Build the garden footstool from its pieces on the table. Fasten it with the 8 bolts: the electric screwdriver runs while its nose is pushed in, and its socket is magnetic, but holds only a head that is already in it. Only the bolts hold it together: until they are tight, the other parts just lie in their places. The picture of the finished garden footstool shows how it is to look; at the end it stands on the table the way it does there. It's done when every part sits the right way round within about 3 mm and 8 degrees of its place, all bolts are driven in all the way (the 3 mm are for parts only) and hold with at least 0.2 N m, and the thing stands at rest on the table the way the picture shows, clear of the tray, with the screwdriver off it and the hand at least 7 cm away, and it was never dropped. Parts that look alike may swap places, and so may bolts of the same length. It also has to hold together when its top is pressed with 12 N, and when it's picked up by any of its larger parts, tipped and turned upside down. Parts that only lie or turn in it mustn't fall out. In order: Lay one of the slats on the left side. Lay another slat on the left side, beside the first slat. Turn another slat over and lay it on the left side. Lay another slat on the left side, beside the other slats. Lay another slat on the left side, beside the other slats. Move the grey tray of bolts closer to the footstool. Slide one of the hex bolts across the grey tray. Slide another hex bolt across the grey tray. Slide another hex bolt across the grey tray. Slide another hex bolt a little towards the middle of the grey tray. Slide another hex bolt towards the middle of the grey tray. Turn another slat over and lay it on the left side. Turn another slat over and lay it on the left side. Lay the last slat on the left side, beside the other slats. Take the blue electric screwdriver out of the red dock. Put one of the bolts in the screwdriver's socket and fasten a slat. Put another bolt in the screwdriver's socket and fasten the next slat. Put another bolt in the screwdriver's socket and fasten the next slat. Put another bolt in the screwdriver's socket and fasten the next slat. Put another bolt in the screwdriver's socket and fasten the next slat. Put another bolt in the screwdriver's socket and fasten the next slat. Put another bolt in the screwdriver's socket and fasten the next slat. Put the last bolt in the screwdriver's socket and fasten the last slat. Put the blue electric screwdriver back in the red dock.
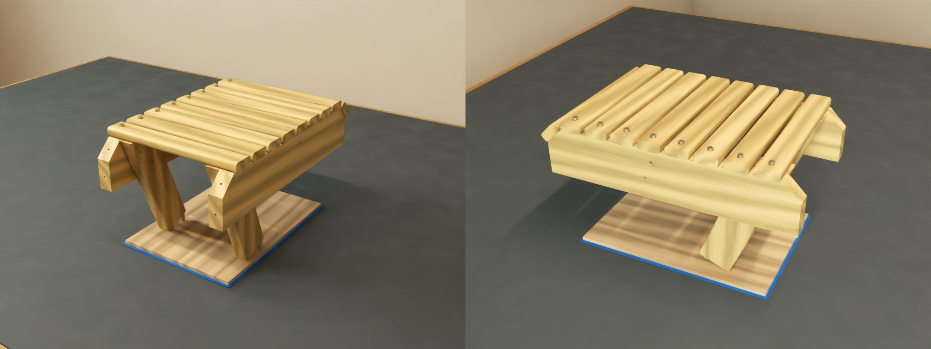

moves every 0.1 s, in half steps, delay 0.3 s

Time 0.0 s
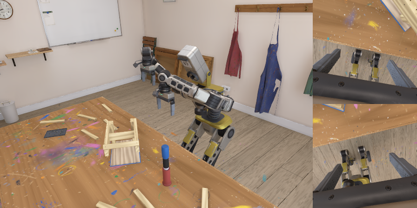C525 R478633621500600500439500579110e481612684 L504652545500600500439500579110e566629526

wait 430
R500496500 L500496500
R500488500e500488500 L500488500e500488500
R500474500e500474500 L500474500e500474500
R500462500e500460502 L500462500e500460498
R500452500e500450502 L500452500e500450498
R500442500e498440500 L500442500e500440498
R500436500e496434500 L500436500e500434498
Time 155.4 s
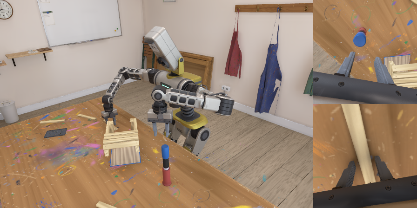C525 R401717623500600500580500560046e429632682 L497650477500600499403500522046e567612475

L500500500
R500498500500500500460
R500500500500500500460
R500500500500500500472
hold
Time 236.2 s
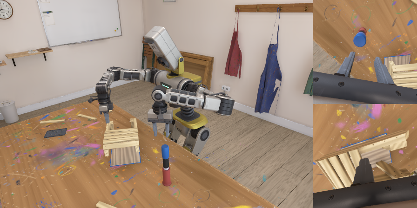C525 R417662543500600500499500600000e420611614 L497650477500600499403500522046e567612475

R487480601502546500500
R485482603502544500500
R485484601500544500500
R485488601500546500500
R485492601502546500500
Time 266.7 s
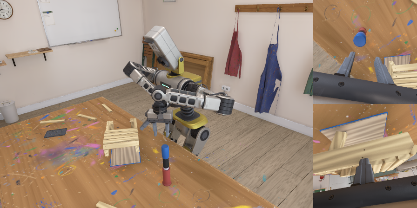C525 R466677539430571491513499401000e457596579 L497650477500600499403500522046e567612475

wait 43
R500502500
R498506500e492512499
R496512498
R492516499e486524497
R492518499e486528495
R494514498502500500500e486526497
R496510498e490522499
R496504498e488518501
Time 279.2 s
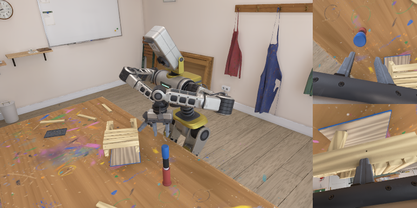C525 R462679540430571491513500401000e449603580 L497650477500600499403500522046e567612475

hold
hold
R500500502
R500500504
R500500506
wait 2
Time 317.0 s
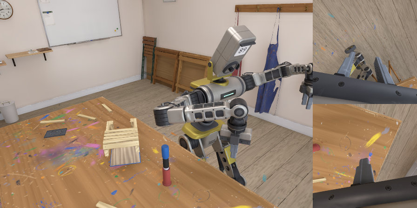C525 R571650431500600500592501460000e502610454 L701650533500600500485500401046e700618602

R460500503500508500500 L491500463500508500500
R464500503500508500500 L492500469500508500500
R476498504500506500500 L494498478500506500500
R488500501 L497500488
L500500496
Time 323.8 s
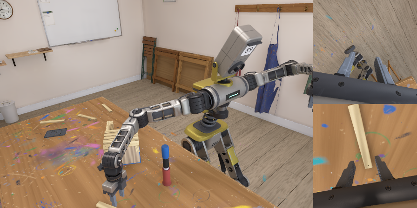C525 R447698426500600500542500591047e470634494 L703650523500600500481500402046e704613593

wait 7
R500504500
R498512500
R496526500
R496542500
R494552500
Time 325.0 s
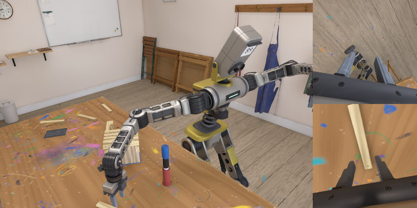C525 R447699427500600500542500591047e470634494 L703650523500600500481500402046e704613593

R496556500
R496552502e505518492
R500542500
R500530500
R500518500
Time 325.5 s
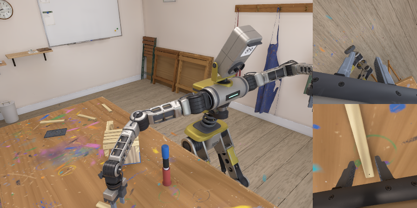C525 R446710427500600501542499591047e471636491 L703650523500600500481500402046e704613593

R498510502
hold
hold
R500498500500500500460
R500500500500500500460
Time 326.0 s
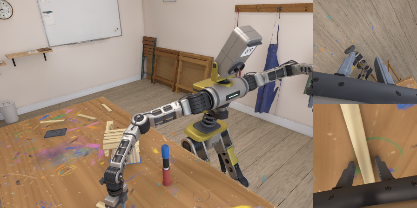C525 R445717427500600500542500591047e472639490 L703650523500600500481500402046e704613593

R500500500500500500468
hold
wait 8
R502490500
R506476500500502500500
R524456498500508500500
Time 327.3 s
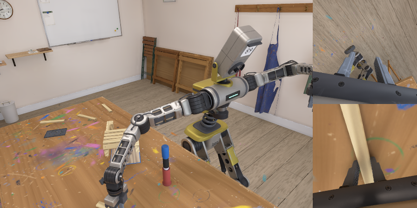C525 R445717427500600500542500591027e472639490 L703650523500600500481500402046e704613593

R546440493500514500500e492486525
R567432489500518500500
R579434488500524500500
R589438488502526500500e498492506
R593444487502528500500
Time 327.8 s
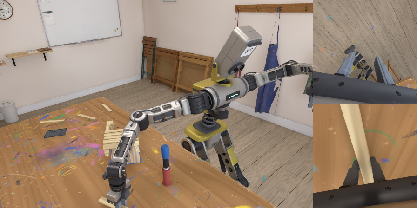C525 R450709426500600500547500588027e470636493 L703650523500600500481500402046e704613593

R597446485500528498500
R599446485500528498500
R599446485500530500500e506496472
R599446487502530500500
R601448487502530498500
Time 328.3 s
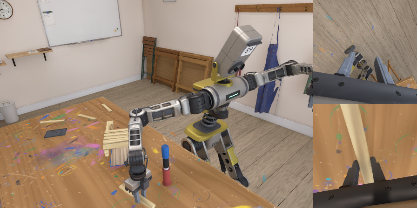C525 R474692423500600500566500575027e470633495 L703650523500600500481500402046e704613593

R603452487500530498500
R601454485500530500500
R599454485500530500500
R599456485500530500500
R599458487500530500500
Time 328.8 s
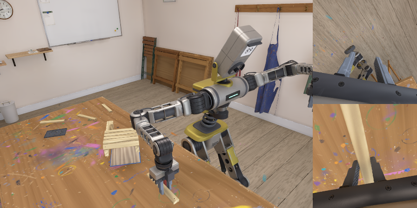C525 R501678419500600500584500554027e472631485 L703650523500600500481500402046e704613593

R601458487500530498500
R601458489500530498500
R601456487500530500500
R601454485500530500500
R601456485500528500500e566466439
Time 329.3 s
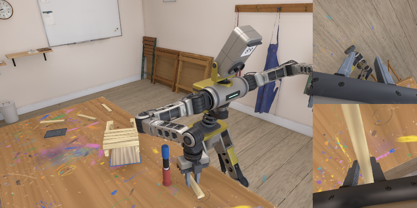C525 R528666415500600500596500529027e481626468 L703650523500600500481500402046e704613593

R597460485500528500500
R581466488500524498500
R561474490500518498500
R542480493500512500500
R526486496500508500500
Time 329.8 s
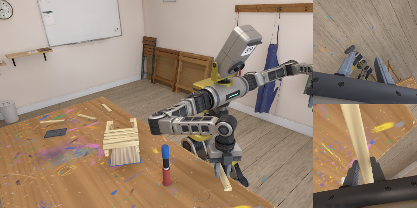C525 R555655412499600500600501503027e498618451 L703650523500600500481500402046e704612593

hold
R502498500
hold
R500500500500502500500
hold
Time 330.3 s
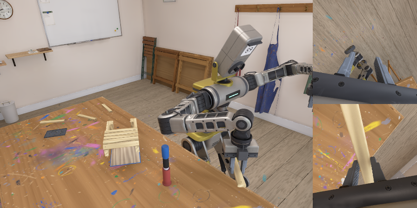C525 R565650410500600500600500492027e506615446 L703650523500600500481500402046e704613593

R500500500500500500500
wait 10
B498500500
B494500500
B488500500
B482500500
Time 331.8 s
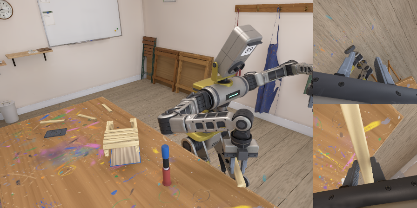C525 R565650410500600500600500491027e506615446 L703650523500600500481500402046e704613593

B476500500
B470500500
B465500500
B460500500
B456500500
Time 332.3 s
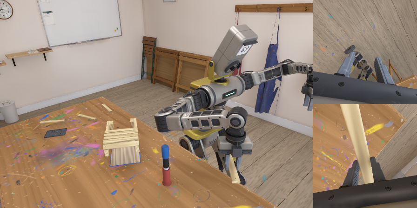C525 R561650416500600500600500491027e502615452 L699650529500600500481500402046e700613599

B451500500
B447500500
B442500499
B439500499
B436500500
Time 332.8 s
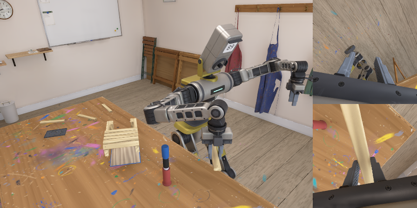C525 R548650434500600500600500491027e489615470 L686650547500600500481500402046e687613617

B433500500
B430500500
B428500500
B427500500
B426500500
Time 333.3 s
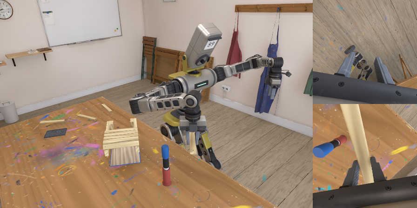C525 R529650461500600500600500491027e470615497 L667650574500600500481500402046e668613644

B425500500
B425500500
B425500499
R498500500 L500500498 B426500499
B427500500
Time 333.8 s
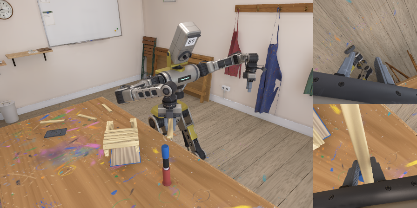C525 R506650493500600500600500491027e447615529 L644650606500600500481500402046e645613676

R500500500 L500500500 B428500500
B430500500
B433500500
B436500500
B440500500
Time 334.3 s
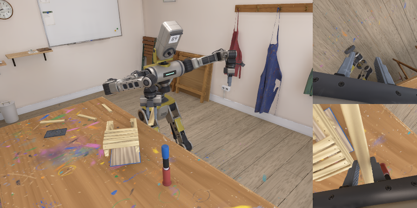C525 R483650526500600500600500491027e424615562 L621650638500600500481500402046e622613708

B443500500
B447500500
B451500499
B456500499
B461500500
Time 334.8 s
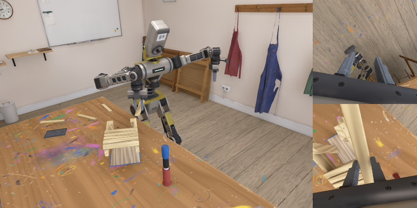C525 R463650553500600500600500491027e404615589 L602650666500600500481500402046e603613736

B466500500
B471500500
B476500500
B482500500
B488500500
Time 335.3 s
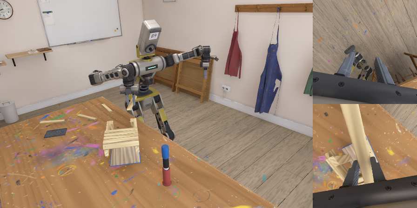C525 R450650572500600500600500491027e391615608 L588650685500600500481500402046e590613754

hold
hold
hold
hold
hold
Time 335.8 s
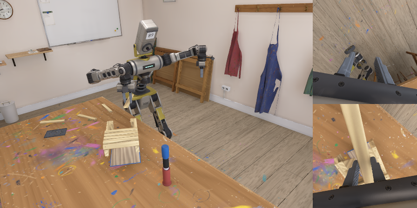C525 R445650579500600500600500491027e386615615 L583650692500600500481500402046e585613761

hold
hold
hold
hold
hold
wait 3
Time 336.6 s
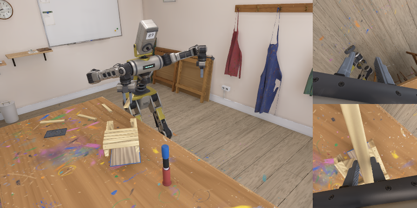C525 R445650579500600500600500491027e386615615 L584650691500600500481500402046e585613761

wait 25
B500500499
R494500500500502500500 L498500494500502500500 B501500490
R476500504500504500500 L495500480500504500500 B503500476
R452500505500508500500 L489500461500508500500 B505500459
R441500510500512500500 L482500449500512500500 B507500446
R441500514500514500500 L478500449500514500500 B508499436
R451500516502510500500 L481500457500512500500 B509499431
R465500513502506500500 L484500471 B509499430
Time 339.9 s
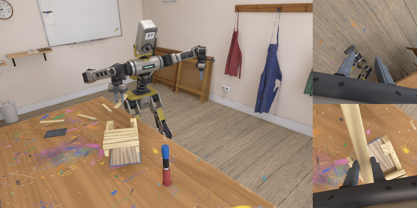C525 R427650581500600500598500478027e377616622 L579650674500600500468500405046e588611748

R483500509500504500500 L493500486500502500500 B508500434
R500500502 L502500502 B507500441
R517500491500496500500 L511500513498498500500 B506500452
R533500480500492500500 L522500525498494500500 B504500466
R544500471500490500500 L530500534500488500500 B502500482
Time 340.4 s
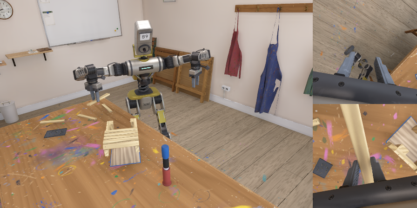C525 R387650595500600500586500448027e351619649 L561650635500600501440501420046e591609703

R552498466500488500500 L537500543500486500500
R550498468500488502500 L533500540500488500500
R538500477500490500500 L524500528500492500500
R519500489 L513500515
R508500495 L505500508500498500500
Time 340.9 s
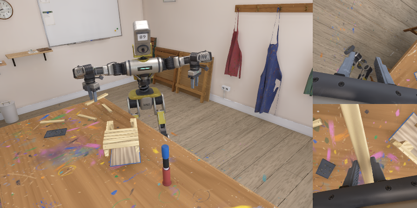C525 R387650593500600500585500448027e349617653 L561650634500600500440500420046e592611695

hold
hold
hold
hold
hold
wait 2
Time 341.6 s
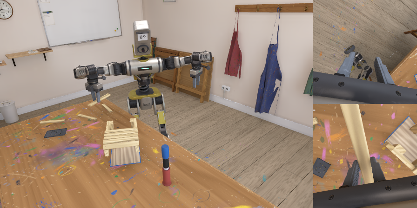C525 R391650591500600500587500451027e352616648 L563650637500600500442500418046e593613700

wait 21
R504500496500496500500
R511502489498486500500
R525504480496472500500
R540504467492452501500
R553506456490436501500
R562510447488426503500
R566512445488420503500
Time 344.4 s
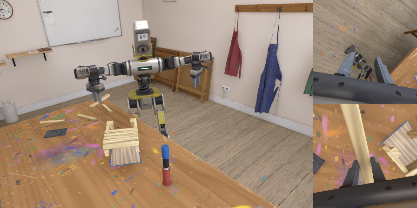C525 R395651588500600498593499465027e354616646 L563650637500600500442500418046e593613700

R566514445486420505500
R564514445486420507500
R562512445487420509500e550494464
R562514445487420511500
R560514446485420513500
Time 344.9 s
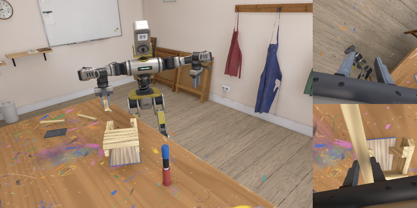C525 R412654574502599488594502533027e364615635 L563650637500600500442500418046e593613700

R560520446485422515500
R560524446487422515500
R562528447487424517500
R561532450487428517500
R553536456487438515500
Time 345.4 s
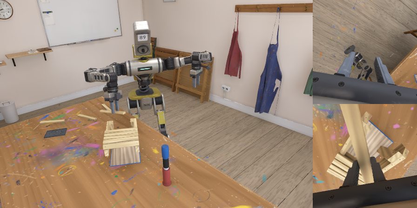C525 R428658559502598478547518587027e378616626 L563650637500600500442500418046e593614700

R540540467491454513500
R525538480493470509500
R509530491496486504500
R502520498
hold
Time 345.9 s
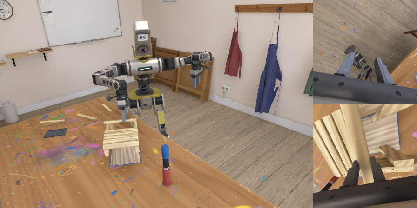C525 R442668548503596471491529595027e393619620 L563650637500600500442500418046e593614700

hold
hold
hold
hold
hold
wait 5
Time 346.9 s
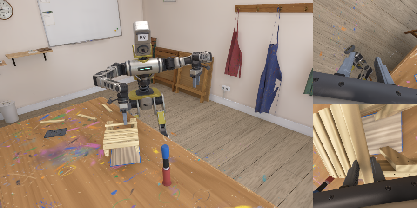C525 R442671548504595470488530595027e394622620 L563650637500600500442500418046e593614700

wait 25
R500502498
R500506498
R498510496498498498500
R498514496
R498514496496500498500
R500514496
R500510498498500500500
R500508498
